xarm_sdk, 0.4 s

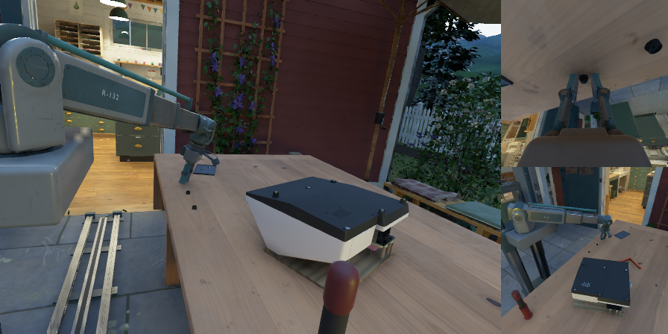R 421 540 783, -26 14 -96, -49 -87 0, 23. Base. Camera 261 -583 1163, 35 90 -26, 94 -33 10
arm.set_servo_cartesian([421.5, 540.3, 783.2, 179.9, 17.1, -29.4])
arm.set_gripper_position(205)
base.move(0.0, 0.0, 0.0)

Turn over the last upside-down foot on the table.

arm.set_servo_cartesian([418.9, 541.5, 785.1, 180.3, -2.1, -29.4])
